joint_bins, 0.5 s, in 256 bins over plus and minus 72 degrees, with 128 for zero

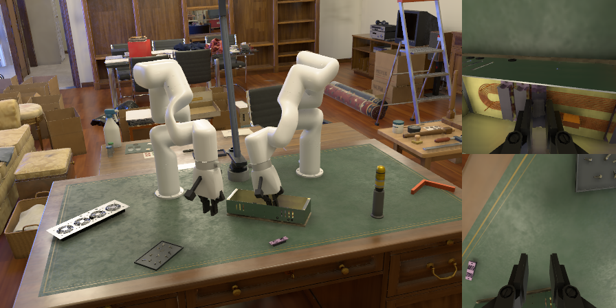R joints 6 7 6 123 -1 51 63, 526 -230 150, 0 0 -100, -77 -64 0, 26. L joints 7 18 40 132 -40 43 42, 385 37 49, 17 19 -97, -57 -78 -25, 15. Camera 1867 -446 856, -91 20 -36, 24 97 -5

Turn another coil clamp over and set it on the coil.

128 128 128 128 128 128 128 73 128 127 128 129 128 127 128 0
